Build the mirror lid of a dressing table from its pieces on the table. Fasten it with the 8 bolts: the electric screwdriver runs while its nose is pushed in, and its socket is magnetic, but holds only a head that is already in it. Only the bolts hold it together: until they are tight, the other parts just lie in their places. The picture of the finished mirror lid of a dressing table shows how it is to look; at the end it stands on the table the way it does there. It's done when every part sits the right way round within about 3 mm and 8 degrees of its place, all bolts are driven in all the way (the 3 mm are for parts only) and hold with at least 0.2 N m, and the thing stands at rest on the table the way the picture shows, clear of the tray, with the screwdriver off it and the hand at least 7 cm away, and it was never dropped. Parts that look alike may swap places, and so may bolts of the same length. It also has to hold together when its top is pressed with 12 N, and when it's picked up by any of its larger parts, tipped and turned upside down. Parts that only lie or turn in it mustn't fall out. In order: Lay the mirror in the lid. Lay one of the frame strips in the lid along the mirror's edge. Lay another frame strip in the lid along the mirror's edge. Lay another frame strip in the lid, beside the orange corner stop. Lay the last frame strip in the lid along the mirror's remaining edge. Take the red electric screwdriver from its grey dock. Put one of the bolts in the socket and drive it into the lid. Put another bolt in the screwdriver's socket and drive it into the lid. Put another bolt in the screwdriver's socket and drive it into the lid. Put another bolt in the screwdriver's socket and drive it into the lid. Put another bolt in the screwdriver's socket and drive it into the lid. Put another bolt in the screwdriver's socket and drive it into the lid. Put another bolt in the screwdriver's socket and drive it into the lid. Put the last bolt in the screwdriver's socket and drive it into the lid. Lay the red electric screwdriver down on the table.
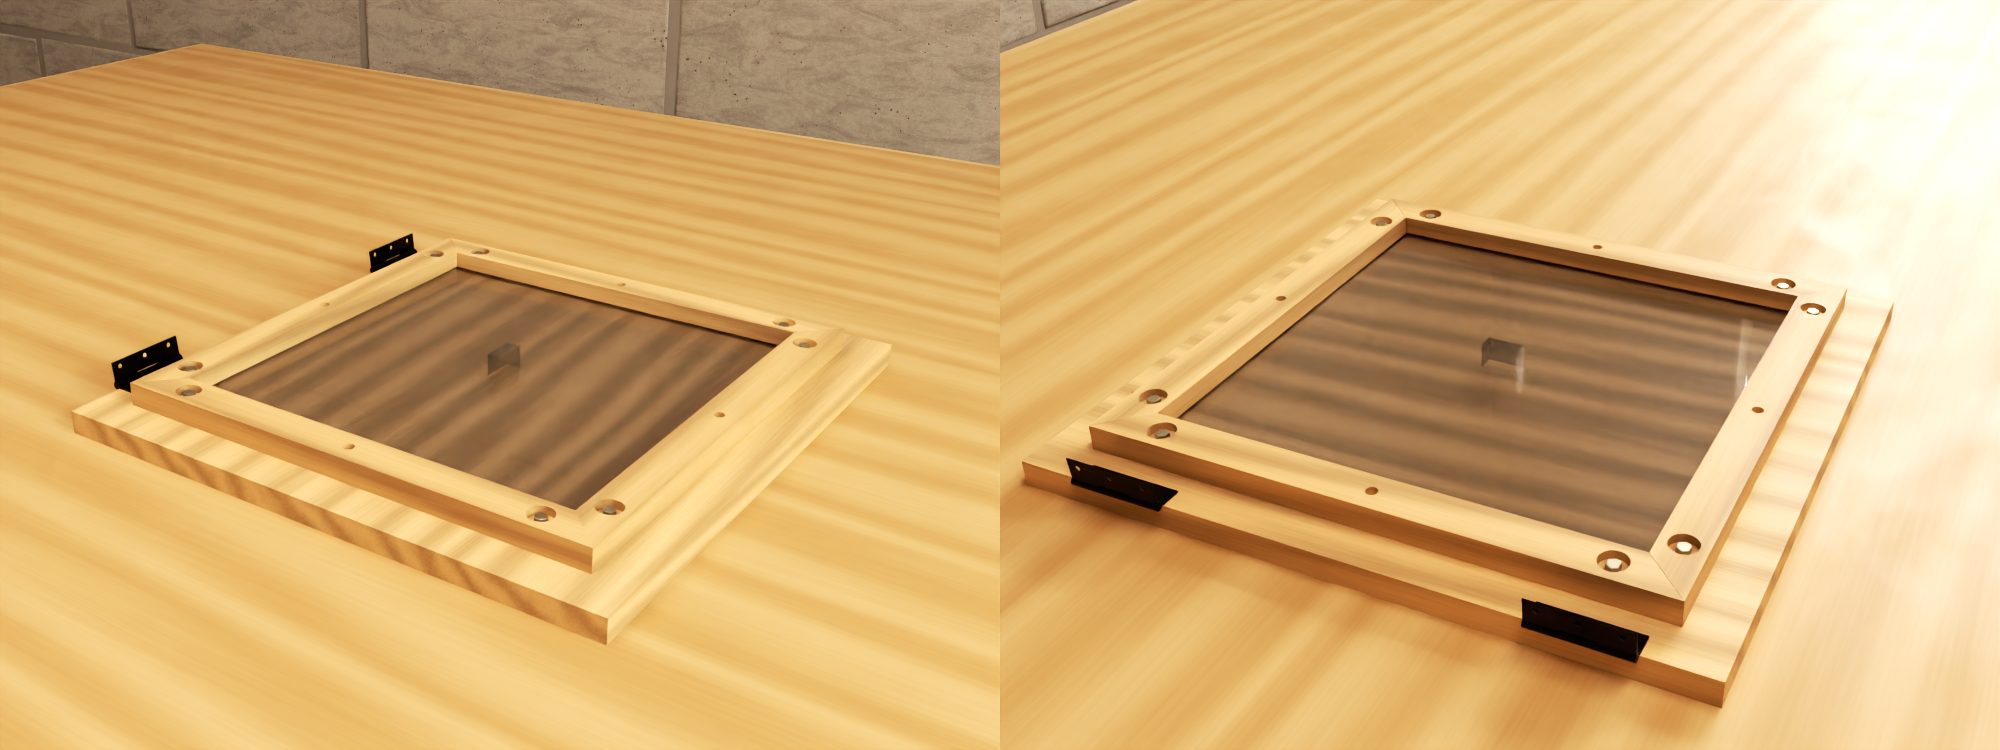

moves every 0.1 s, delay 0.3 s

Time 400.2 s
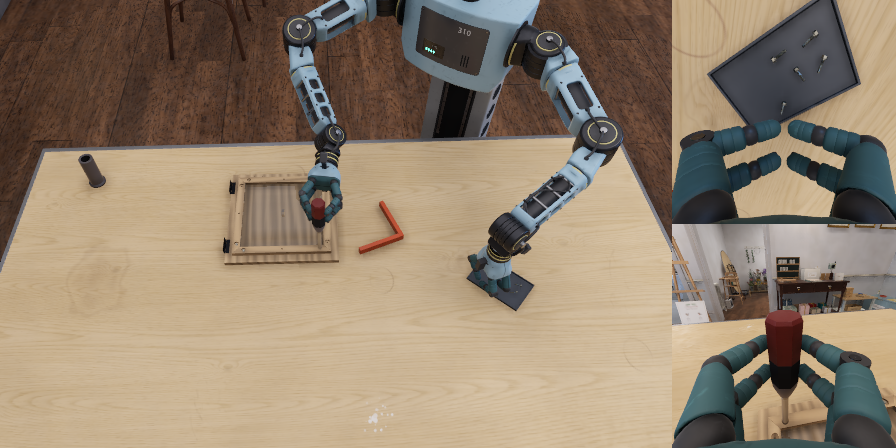C554 R485770451488520403401494511025t519480631i519521630m481521630r481480631e471726570 L592800425501600496533496406005t519511609i519490609m481490609r481511609e647724470

Ri499462477m499461477r499537478
Ri499462477m499461477r499537478
Ri499462477m499461477r499537478
Ri499462477m499461477r499537478
Ri499462477m499461477r499537478
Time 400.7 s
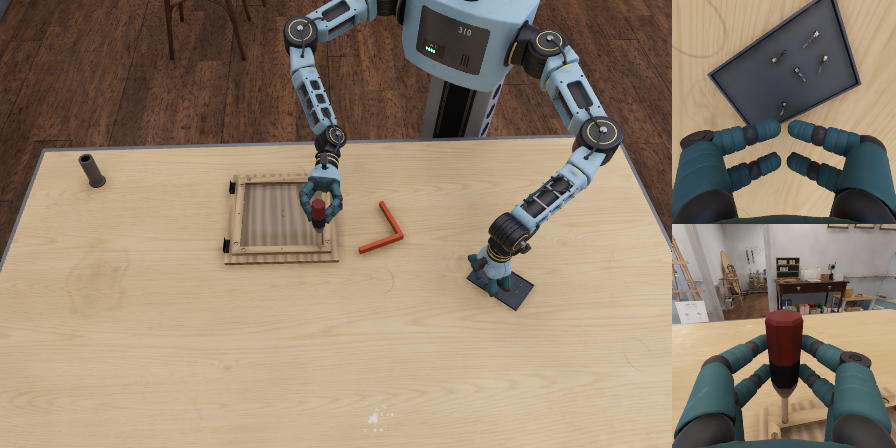C554 R485771451488520403401494511025t519480631i519521630m481521630r481480631e472726569 L592800425501600496533496406005t519511609i519490609m481490609r481511609e646724470

Ri499462477m499461477r499537478
Ri499462477m499461477r499537478
Ri499462477m499461477r499537478
Ri499462477m499461477r499537478
Ri499462477m499461477r499537478
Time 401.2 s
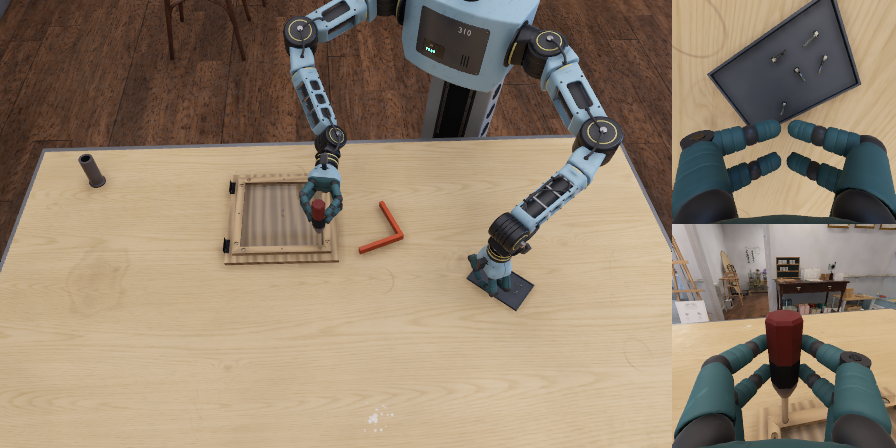C554 R485771451488520403401494511025t519480631i519521630m481521630r481480631e472726569 L592800425501600496533496406005t519511609i519490609m481490609r481511609e647724470

Ri499462477m499461477r499537478
R500505502i499462477m499461477r499537478
Ri499462477m499461477r499537478
Ri499462477m499461477r499537478
Ri499462477m499461477r499537478
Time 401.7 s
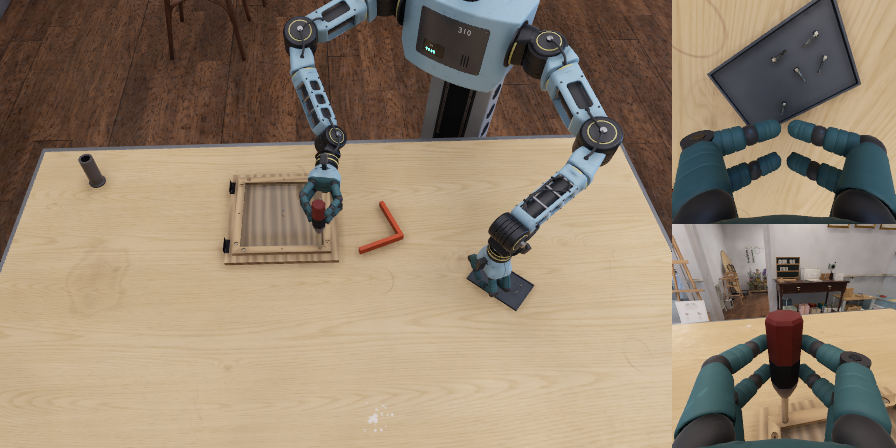C554 R485771451488520403401494511025t519480631i519521630m481521630r481480631e472727569 L592800425501600496533496406005t519511609i519490609m481490609r481511609e647724470

Ri499462477m499461477r499537478 L500503501
Ri499462477m499461477r499538478 L499512502499501499500
Rm499461477r499538478 L499520502499503499500
R500504501m499461477r499537478 L499522502
Rm499461477r499537478 L500520501499503500500
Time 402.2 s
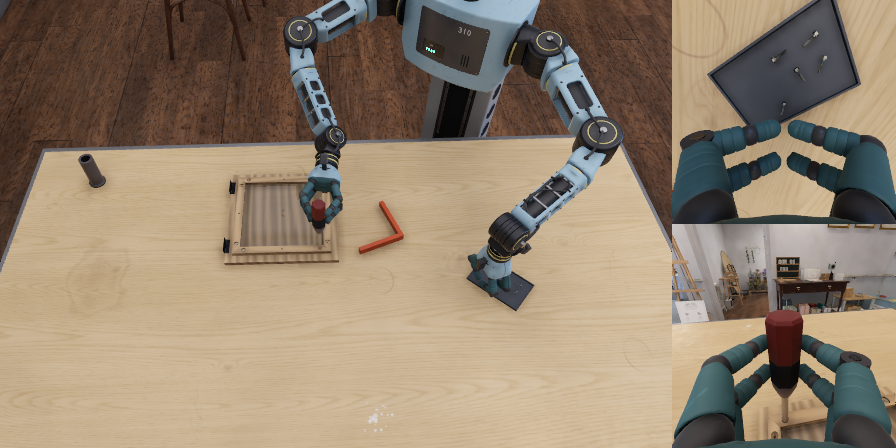C554 R485771451488520403401494511025t519480631i519521630m481521630r481480631e472727569 L592800425501600496533496406005t519511609i519490609m481490609r481511609e647724470

R500505501m499461477r499538478 L500515501
Rm499461477r499538478 L501512501
R500504502m499461477r499538478 L500510501
Rm499461477r499538478 L500509501500500500500
Ri499462478m499461477r499537478
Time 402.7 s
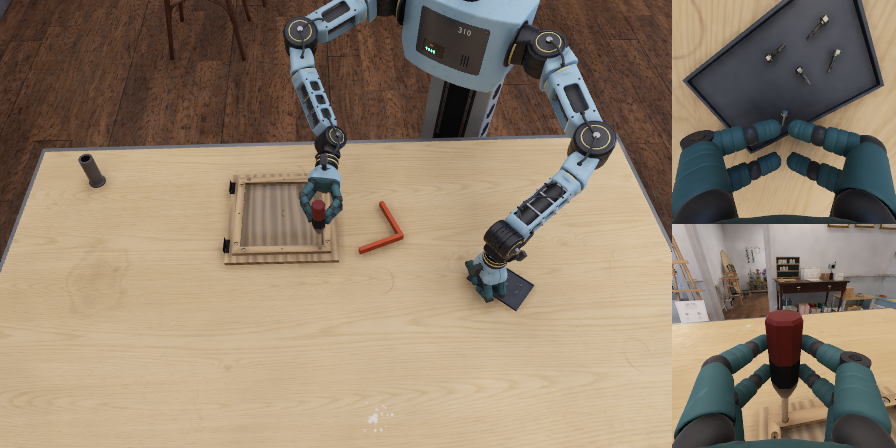C554 R485772451488520403401494511025t519480631i519521630m481521630r481480631e472727569 L592809425501600495529495404005t519511609i519490609m481490609r481511609e644728470

R500505501i499462478m499461477r499538478 L500504501
Ri499462478r499538478
Ri499462478r499538478 Lt500500502
Ri499462478r499538478
R500505501i499462478r499538478 Lt500501502i500498502
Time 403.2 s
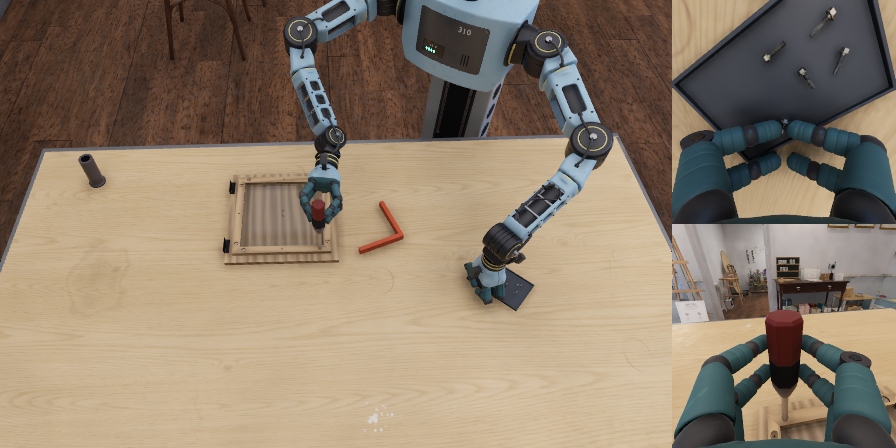C554 R485772451488520403401494511025t519480631i519521630m481521630r481480631e472727569 L592811425501600495529495404004t519510608i519490608m481490609r481511609e644729471

Ri499462478r499538478
Ri499462478r499538478 Lt500502503i500498503
Ri499462478r499538478
Ri499462478r499538478
Ri499462478r499538478 Lt500502503
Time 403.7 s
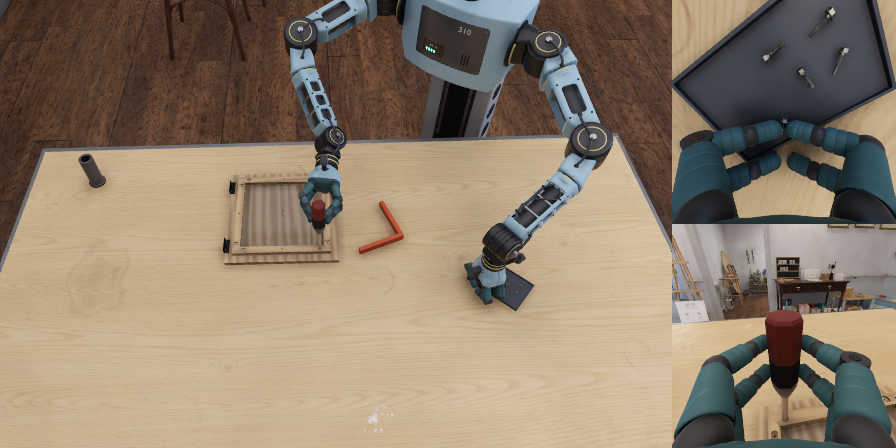C554 R485772451488520403401494511025t519480631i519521630m481521630r481480631e472727569 L592811425502600495529495404003t519510608i519490608m481490609r481511609e643729471

R500505500i499461477m499461477r499537478 Lt500496501i500504501m500505500r500495500
Rr499536479
Ri499461477r499537479 Lt500496501i500504501m500505500r500495500
Ri499461477r499537479 Lt500501500i500501500m500501499r500499499
R500505501i499461477r499537479 Lt500500499i500502498m500503497r500497497
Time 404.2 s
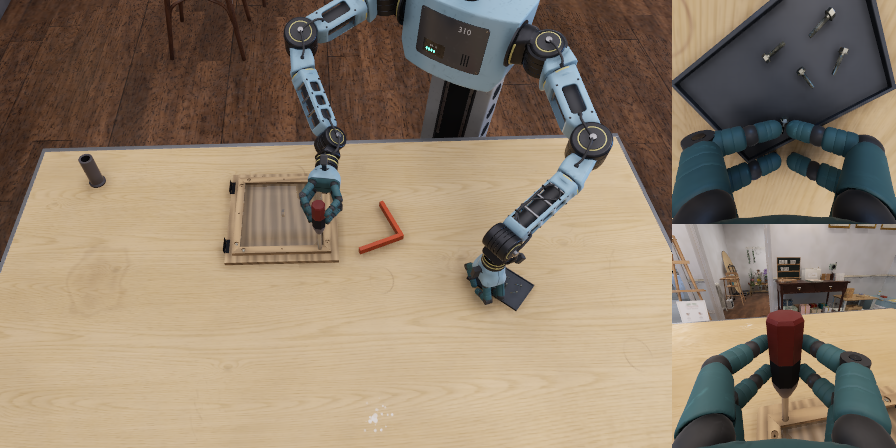C554 R485772451488520403401494511025t519480631i519522631m481522631r481480630e472727569 L592811425502600495529495404002t519509609i519491608m481491609r481510609e643729470

Ri499461477r499537479
Ri499461477r499537479 L500502501t500498500i500502499m500504497r500496497
Ri499461477r499537479 L500500501i500502500
Rr499537479 L500499501
L500498501m500503498r500497498
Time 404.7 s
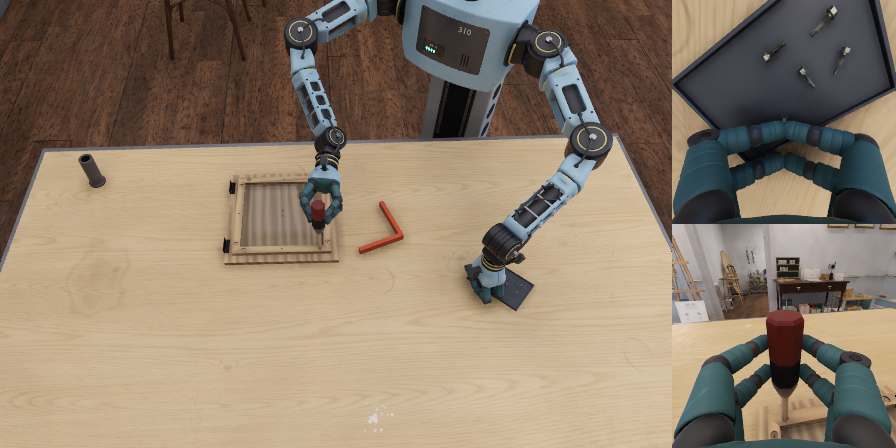C554 R485772451488520403401494511025t519480631i519522631m481522631r481480630e472727569 L592812425502600495529495404000t519506607i519495607m481494608r481506608e643729471

L500497501e500495499
L500495501
L500493501t500498499i500502499m500504498r500496498
L500491501i500503498m500505497r500495497
L500490500t500498499i500504498
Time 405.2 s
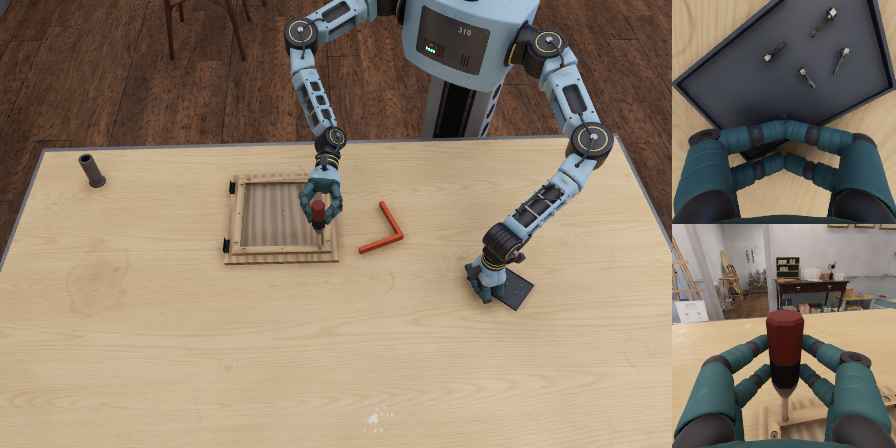C554 R485772451488520403401494511025t519480631i519522631m481522631r481480630e472727569 L592811426501600495529495404000t519505608i519495607m481494608r481506608e644728470

L499489500t500497498i500505497m500506496r500494496
L499491500m500507496r500493496
Lt500496497i500506496m500507495r500493495
Lm500508494r500492494
Li500506495
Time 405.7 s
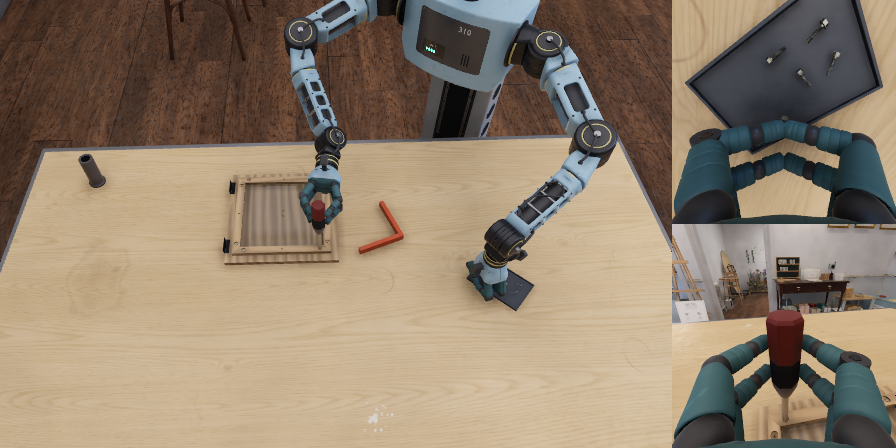C554 R485772451488520403401494511025t519480631i519522631m481522631r481480630e472727569 L592808426501600495529495404000t519505608i519495608m481494608r481506608e645726470

hold
hold
hold
hold
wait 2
Lt500498499i500503498m500505497r500495497
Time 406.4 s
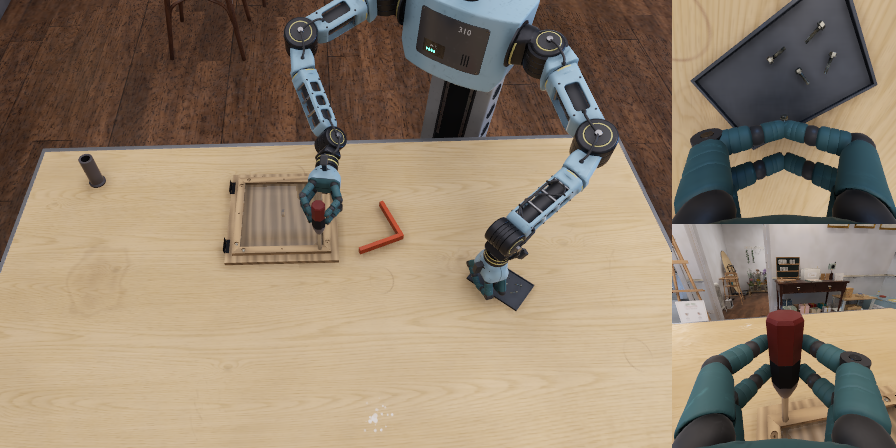C554 R485772451488520403401494511025t519480631i519522631m481522631r481480630e472727569 L592806426501600495529495404000t519504608i519496608m481495608r481506608e645726470

Lt500499500i500502499m500504498r500496498
hold
Rt500524490
Rm500460476 Lt500498499
Li500504497m500505496r500495496
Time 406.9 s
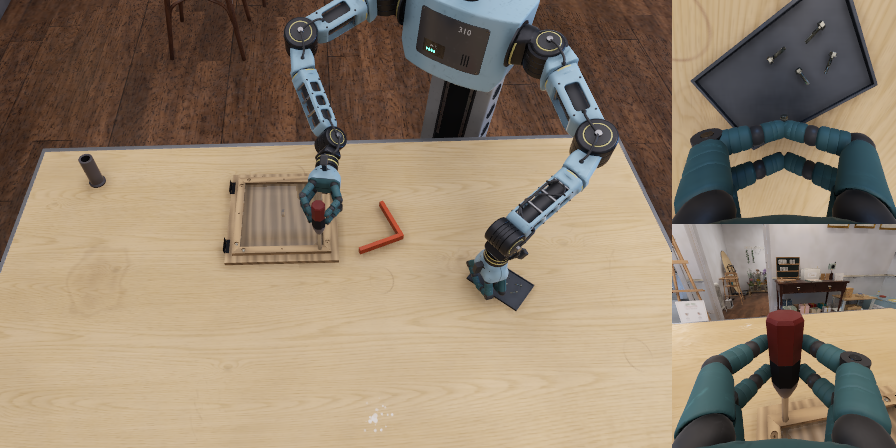C554 R485772451488520403401494511025t519480631i519522631m481522631r481480630e472727569 L592806426501600495529495404000t519504608i519495608m481494609r481506609e645726470

Lt500497498m500506496r500494496
R500504501 L499498500i500505497
R500502502 L499494501t500498499i500504498
R500499502 L497490502500498500500t500499499i500503498m500504497r500496497
R500494502 L495487504500495500500
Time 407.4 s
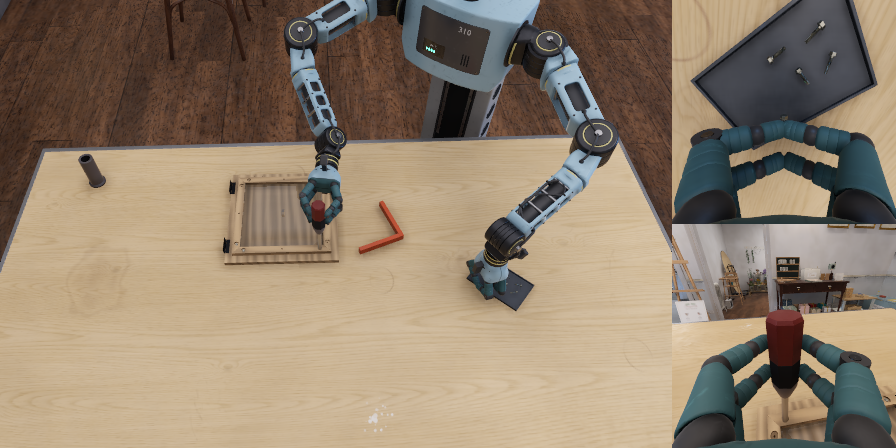C554 R485772451488520403401494511025t519480631i519522631m481522630r481480630e472727569 L592806426501600495529495404000t519504608i519496608m481494609r481506609e645726470

R500489503500501499500 L492484507500492500500
R500485505500502497500 L488482511500489500500t500498499r500495497
R499480508499503495500 L485483514500485500500
R499480513499504492500 L482486517500482500500
R498484516498505489500 L480489519500479500500m500505497
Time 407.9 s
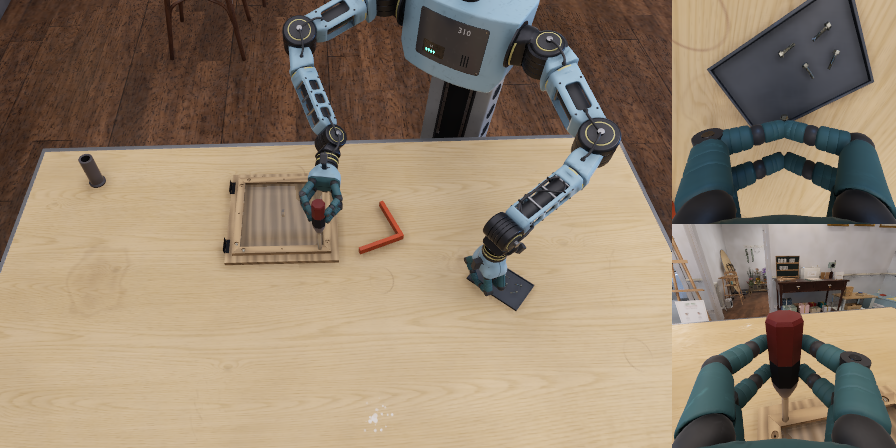C554 R485771451487520403401494512025t519480631i519521630m481522630r481480630e471726570 L590802427502600495535495407000t519504608i519496608m481494609r481506609e646724470

R497488519498507485500m500461477 L477492520500478500500
R497494522497509483500 L476494520500477500500
R498496525497510481500 L475495520500477500500
R498498526497510481500 L475495520500476500500
R497499526497510481500 L475495520500476501500e484499497
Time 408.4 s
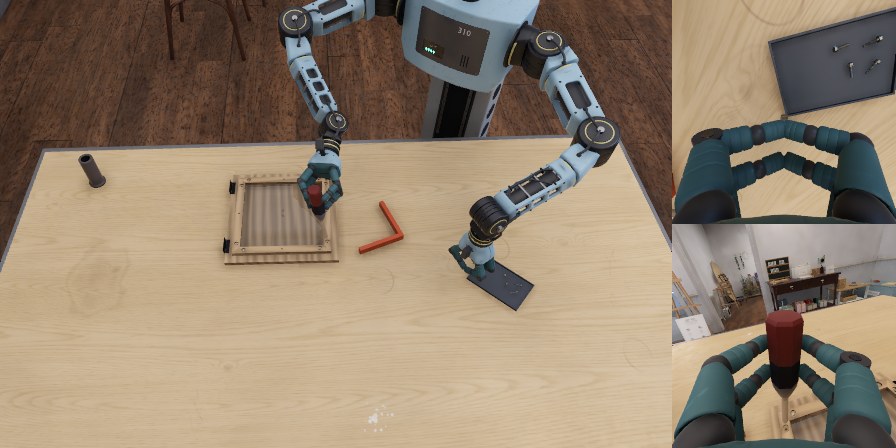C554 R485764457483521404402510519025t519480631i519522630m481522630r481480630e468722574 L580797434503600496561495421000t519504608i519496608m481494609r481506609e645723470

R497501526497510481500 L476496520501477501500
R497502526497510480500 L476496520501477501500
R498504526497510480500 L476496520500477500500
R497504526497511480500 L475495520500477500500
R497506526497511481500 L475495520500477500500
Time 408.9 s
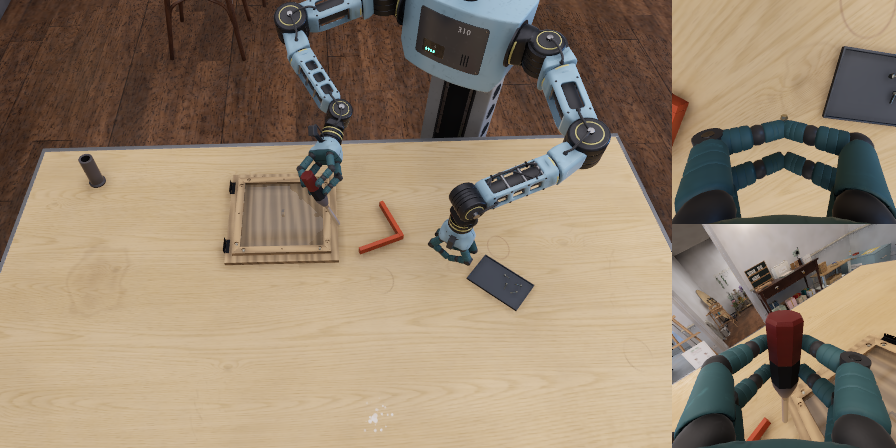C554 R485764468475524406414538533025t519480631i519522630m481522630r481480630e466724582 L567795441504600497585495447000t519504608i519496608m481494609r481506609e639723469

R498507526497510481500 L476495520500476500500
R498508525496510481500 L476495520500476501500
R497509525497510480500 L476495519500477501500
R497509525497511480500 L476496519500477501500e479499500
R497511526497511480500 L476496519500477500500
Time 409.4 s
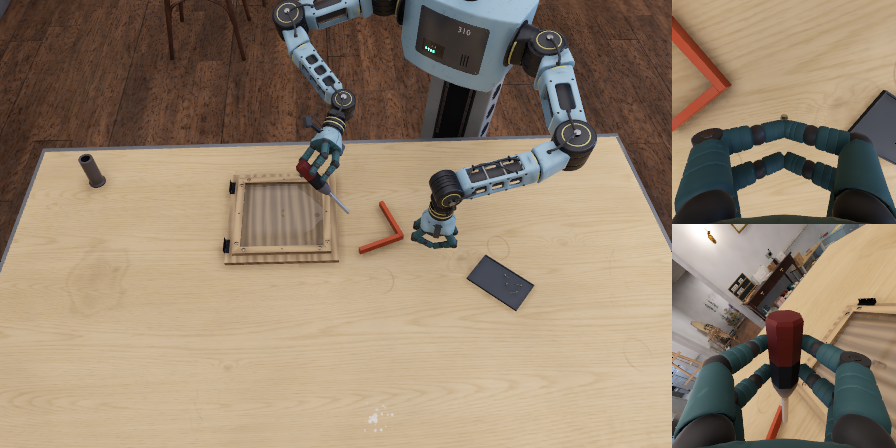C554 R484766478468528410435563543025t519480631i519522630m481522630r481480630e464727590 L555793449505600499598495481000t519504608i519496608m481494609r481506609e631724468

R497513526497511481500 L476495519500477500500
R498515525497510481500 L476494518500477500500
R498516525497510481500 L476494518500476501500
R499516525497510480500 L476495519500476501500
R498517526497510480500 L477496519500476501500
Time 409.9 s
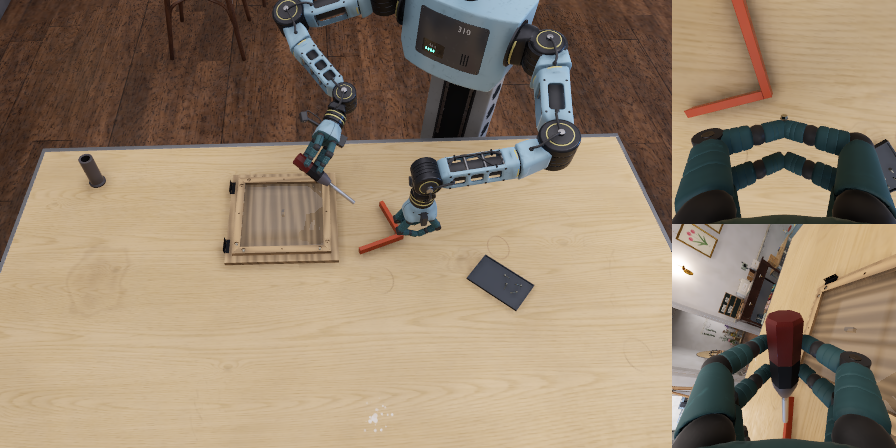C554 R484770489463535414464580548025t519480631i519522630m481522630r481480630e464730598 L544791455505600501598495517000t519504608i519496608m481494609r481506609e623724468

R498518526497510480500 L477496519500477500500
R498518524497510481500 L476496520500477500500
R501518522498510482500 L475496520500478500500
R503516518498509484500 L476496520500480501500
R507514513498507486500 L477496520500482501500e476498508
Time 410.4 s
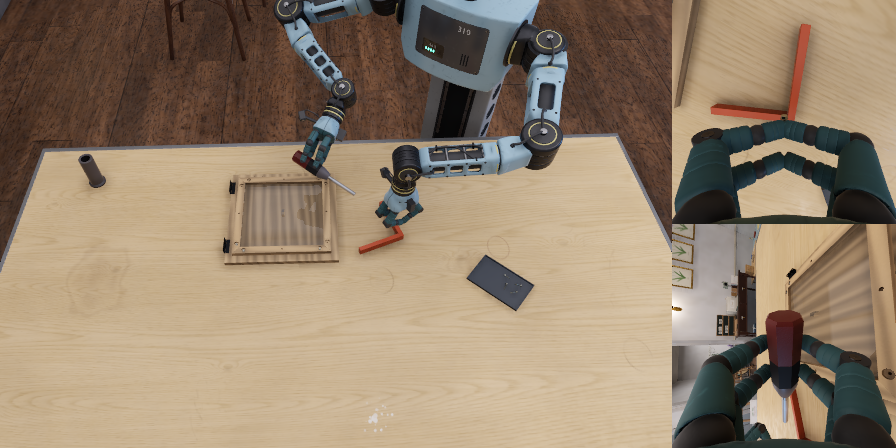C554 R483777499462543418497588547025t519480631i519522630m481522630r481480630e465732607 L532789462505600503586495551000t519504608i519496608m481494609r481506609e613725470

R509510507498506489500 L479497519500485501500
R511508502499504492500 L481498517500489500500
R511504499500503494500 L486498513500493500500
R510502497 L490498510
R508500497 L494498507
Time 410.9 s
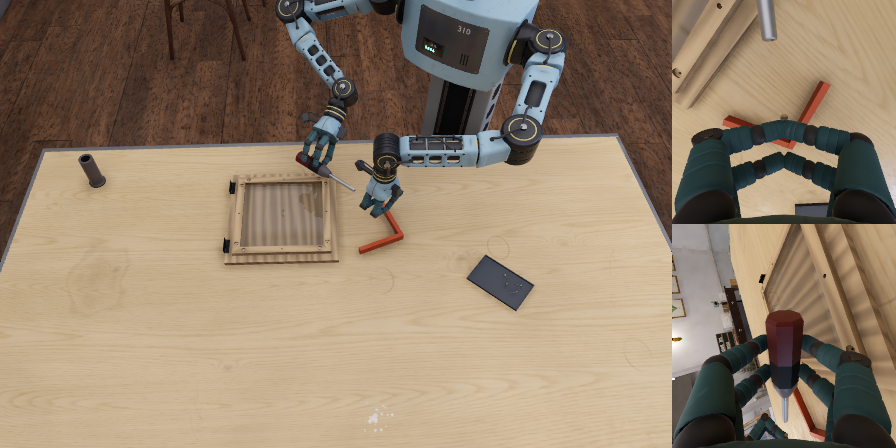C554 R485783505463548421522588543025t519480631i519522630m481522630r481480630e465733611 L522788469504600504568494573000t519504608i519496608m481494609r481506609e603725473

R505499498
L500499502499500501500
hold
hold
R502498500499500500500
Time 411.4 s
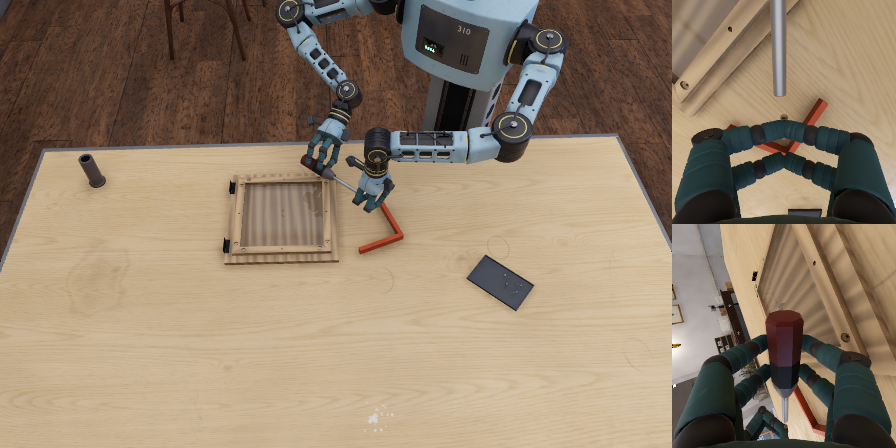C554 R488784504463550422526586543025t519480631i519522630m481522630r481480630e466735608 L518788472504600504565494576000t519504608i519496608m481494609r481506609e598725475

hold
hold
R501499501
hold
hold
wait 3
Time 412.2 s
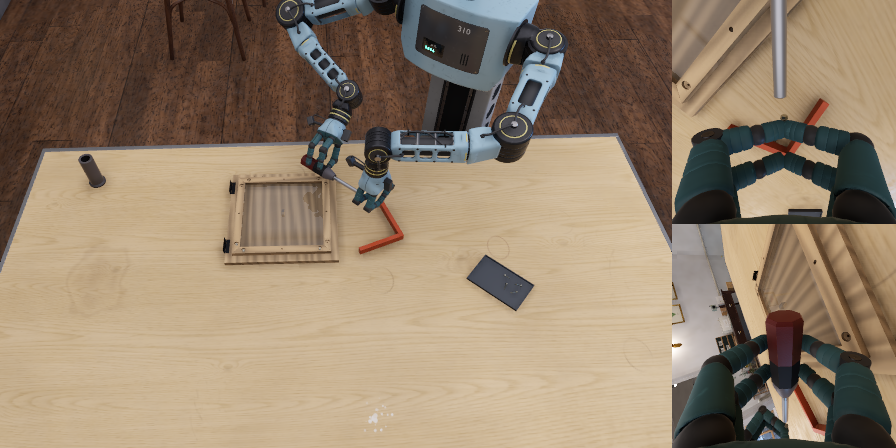C554 R488784504463550421526587542025t519480631i519522630m481522630r481480630e466735608 L518788472503600504565495576000t519504608i519496608m481494609r481506609e598725475

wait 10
R502498500
R504498500
R507499499
R508499498
R508499497
R507499496
R507499496
R507498497
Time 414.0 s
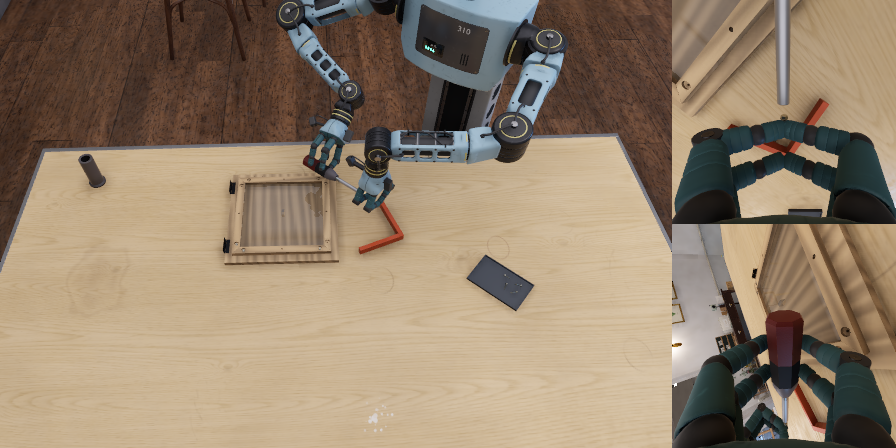C554 R489784503463550421526587542025t519480631i519522630m481522630r481480630e466736607 L518788472503600504565495576000t519504608i519496608m481494609r481506609e598725475

R506498497
R505498497
R505498497
R506498497
R506498497
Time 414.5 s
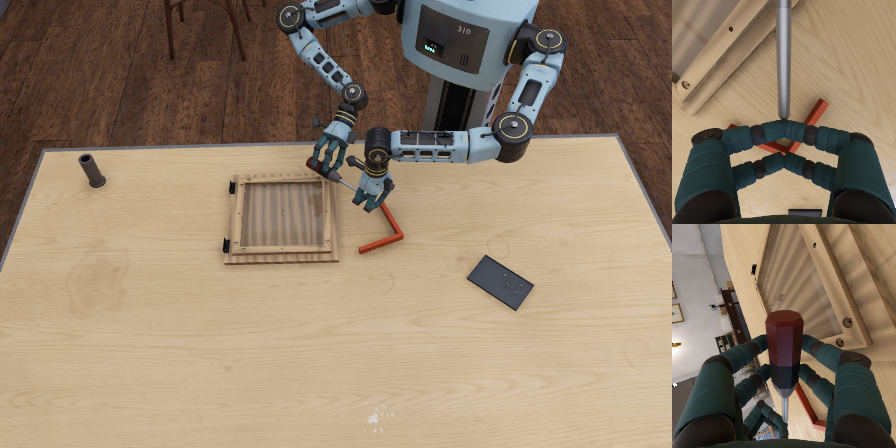C554 R492784501463550422526587542025t519480631i519522630m481522630r481480630e467737605 L518788472503600503565495576000t519504608i519496608m481494609r481506609e598725475

R507498497
R507499497
R506499497 L500499503500500500500
Rm500461476
hold
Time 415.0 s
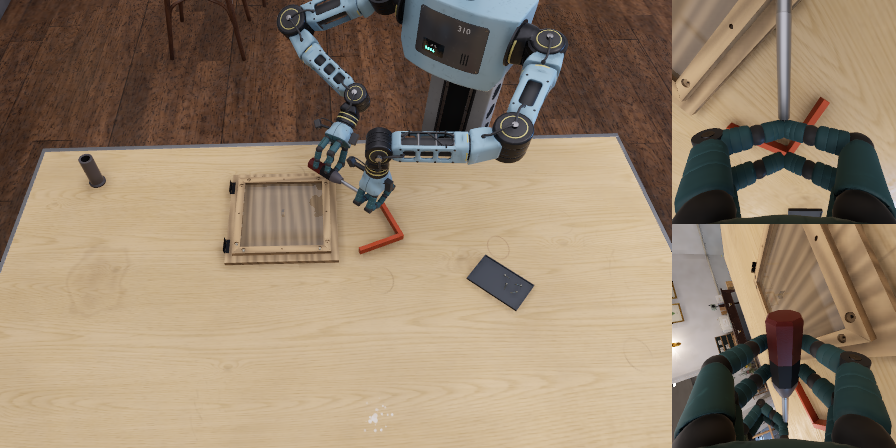C554 R493784500463550422526587543025t519480631i519522630m481522630r481480630e467738603 L518788472503600504565495576000t519504608i519496608m481494609r481506609e598725475

R503498500
R501498501
R499498503
R498498503 L499499502
R499499503
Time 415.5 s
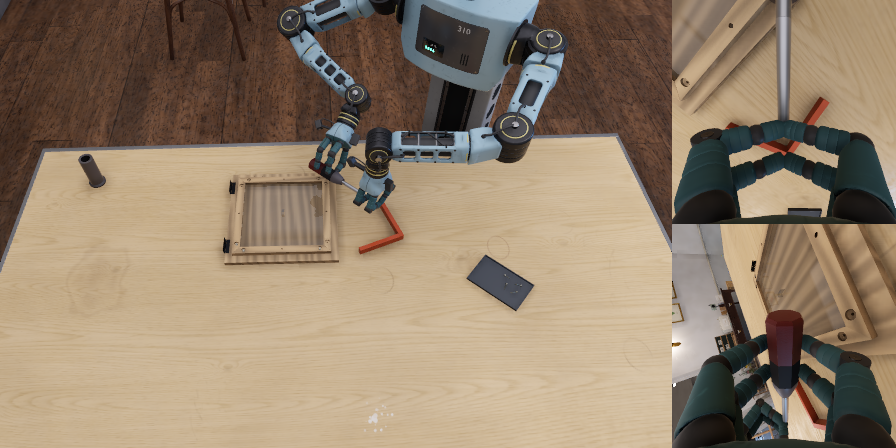C554 R493784500463550422526587543025t519480631i519522630m481522630r481480630e467739602 L518788472503600504565495576000t519504609i519495609m481494609r481506609e598725475

R500499502 Li500504497
L501500501500500500500i500505497m500506496r500494496
Lt500497498i500505496
Li500506495m500507495r500493495
Lt500496497r500492495
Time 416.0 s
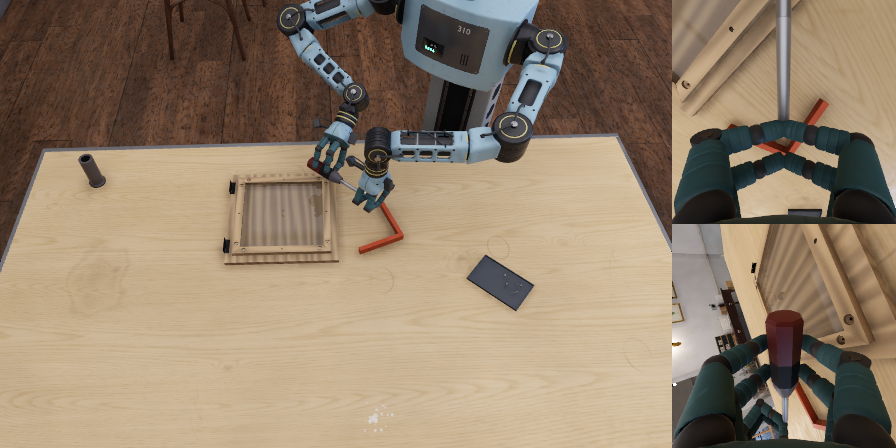C554 R492784501463550422526587542025t519480631i519521630m481522630r481480630e467738604 L518788472503600504565495576000t519504609i519495609m481494609r481506609e598725475

Li500507495m500508494r500492494
Li500508494
Lt500495496m500509493r500491493
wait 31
Lt500497497i500506495m500506495r500494495
Lt500499499i500502499m500502499r500498499
Lt500501500i500499500m500499500r500501500
Rt499525490r501537479 Lt500504500i500496500m500497500r500503500
Rr501537479 Lt500506500i500494500m500495499r500505499
Rr501537479 Lt500507500i500493500m500494499r500506499
Rt500525489r501537479
hold
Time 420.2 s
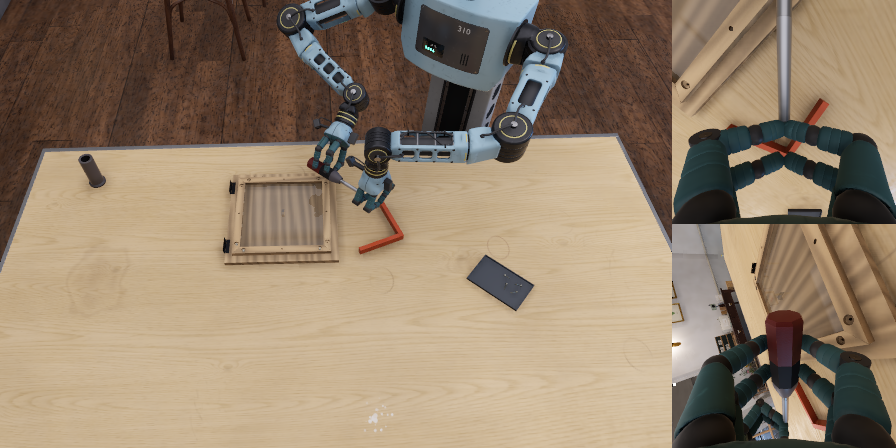C554 R492784501463550422526587542025t518480631i519521630m481522630r481480630e467738604 L518788472503600504565495576000t519507608i519493609m481492610r481508609e598725475

R500499502 L502498500
R495498506 L506495497
R490497508500499502500 L512491492
R490493504501497506500 L520490486500501500500
R494490496502494511500 L526491481500502500500
R500486487502492515500 L533495476499507500500
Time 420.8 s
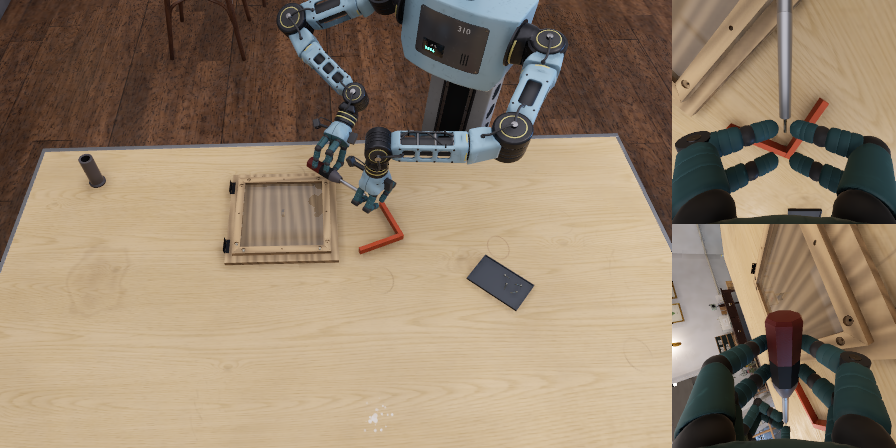C554 R492784502463550421526587542025t518480631i519521630m481522630r481480630e467738605 L518787472503600504565495576009t519513609i519487609m481487609r481513609e598725475

R503484482502491518500 L537499473499512500500
R504482480502490520500 L538503474498516499500e532496490
R504482480503490520500 L537505476498518499500
R504483479503490520500 L536506477498518499500t500499499i500503498m500503498r500497498
R504483479502490519500 L536506477498519499500t500497498i500506497m500506497r500494497
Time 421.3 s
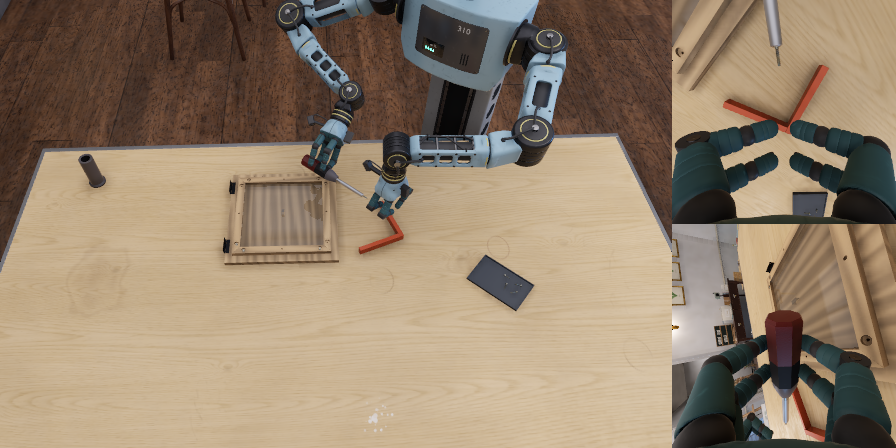C554 R489781499462546419508588546025t518480631i519521630m481522630r481480630e466736604 L529784464503600502570496571009t519513609i519487609m481487609r481513609e610724470

R504485479502490519500 L536507478498519499500t500495497i500508495m500508495r500492495
R504485479502489519500e499492482 L536508478498519499500t500495498i500507496m500507496r500493496
R503486479503490520500 L536509478498518499500t500496499
R504485478502490520500 L537508478498518499500t500502503i500495504m500496504r500504504
R503485479503490520500 L536508478498518499500t500503503e528497502
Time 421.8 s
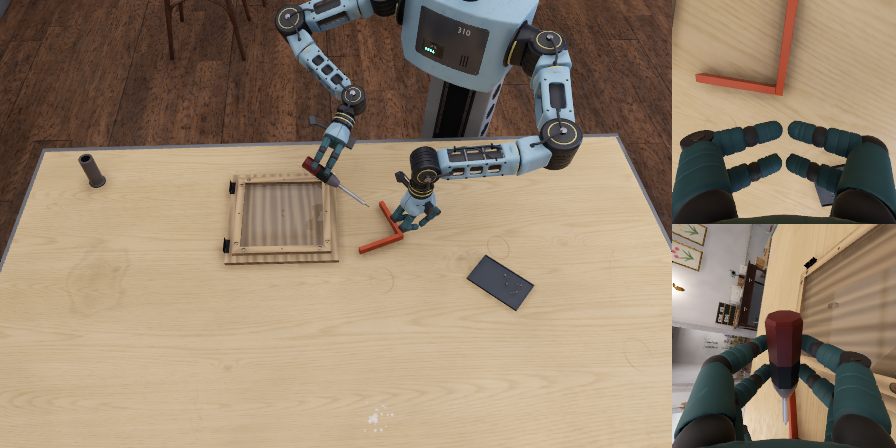C554 R490775490463538415474584548025t518480631i519521630m481522630r481480630e466735597 L545787454504600498587497549001t519510607i519492606m481492606r481508606e624723468

R504485480503489519500 L536508478498519499500
R503485481503489519500 L535507478498518499500
R503486481502490519500 L535506478498518499500
R503486481502490519500 L535505478498518500500
R504487480502490520500 L536506478498519500500
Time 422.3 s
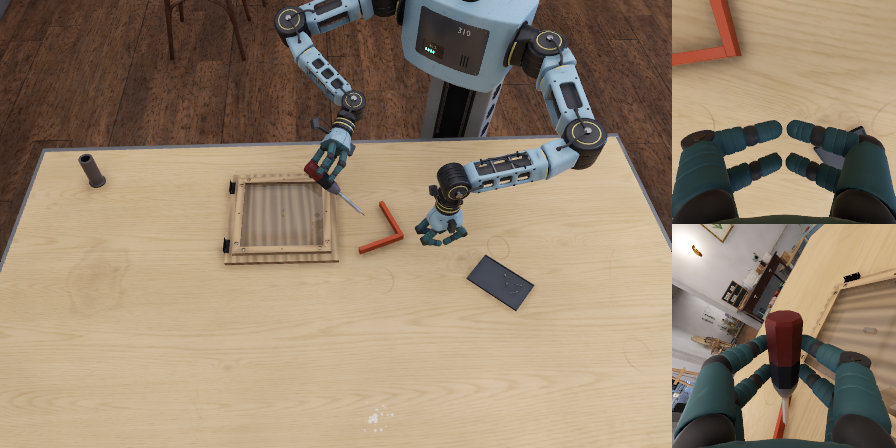C554 R490770481466531411443568545025t518480631i519521630m481522630r481480630e465731589 L561791445504600494597498522004t519510609i519490608m481490608r481510608e638723468

R503488480503490520500 L536507478498519500500
R504489480503489519500 L536507478498519499500
R503489481503490519500 L535507478498518499500
R504489481503490519500 L534507478497518499500
R503489481502490520500 L534507479497518499500e514496506
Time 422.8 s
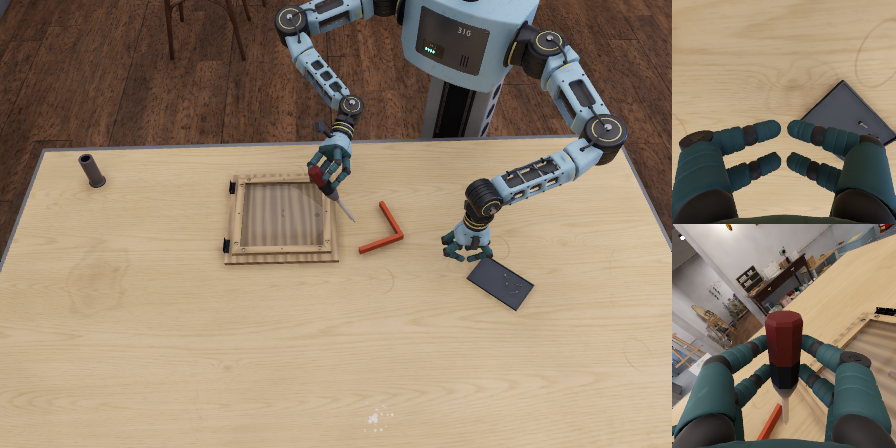C554 R491765472472525407419546537025t518480631i519521630m481521630r481480630e466727583 L577794436502600491600498494005t519510609i519489609m481490609r481510609e650722471

R503489480502489519500 L534506478497518500500
R502489480503489519500 L533505479498517500500
R502491481503490518500 L530505482498516500500
R501497484502492516500m500461477 L524503487498513499500
R501504488502493513500e505493487 L517502491498509499500
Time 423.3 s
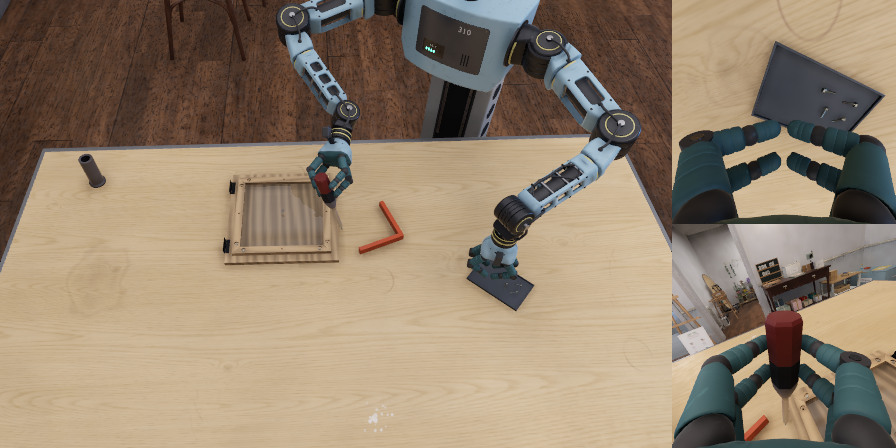C554 R491761462480521404405518524025t518480631i519521630m481521630r481480631e467722577 L592798427499599487594496466005t519510609i519489609m481490609r481510609e657721474

R501511494501496508500e505496488
R500515498501498504500 L503499499
R500511501
R500505502 L500498501500500500500
hold
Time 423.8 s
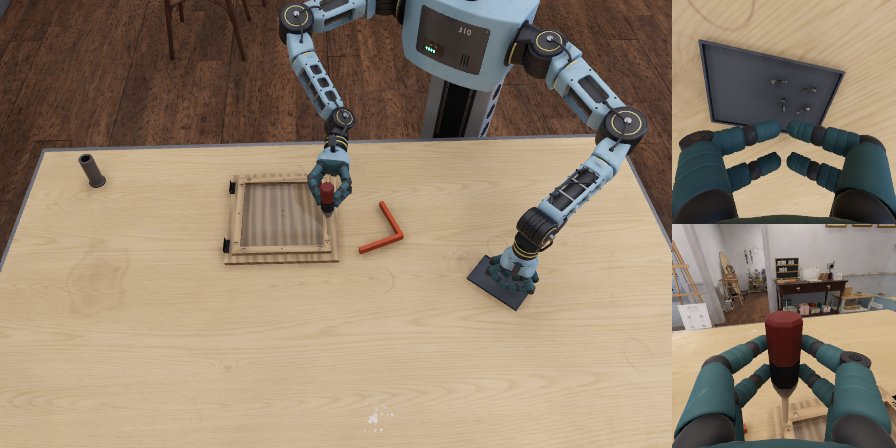C554 R491761455487521403401495512025t518480631i519521630m481521630r481480631e469718572 L603800421497599485586495450005t519510609i519489609m481490609r481510609e661721476

hold
hold
hold
hold
hold
hold
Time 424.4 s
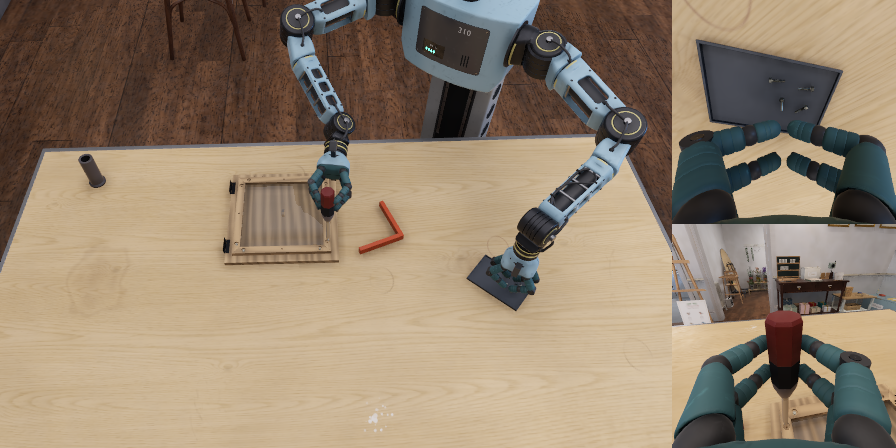C554 R491764455487522403401494512025t518480631i519521630m481521630r481480631e470719571 L603800421497599485586495450005t519510609i519489609m481490609r481510609e661722476

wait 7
R500499502
R499501502
R499504503
R499506502
R500508502
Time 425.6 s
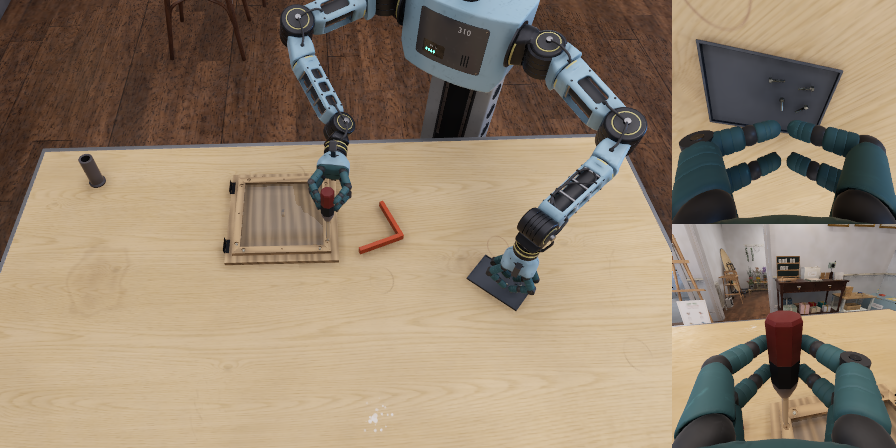C554 R491764455487522403401494512025t518480631i519521630m481521630r481480631e470719571 L603800421497599485586495450005t519510609i519489609m481490609r481510609e661722476

R500509502
R500509502
R500509502
R500509501
R500509502
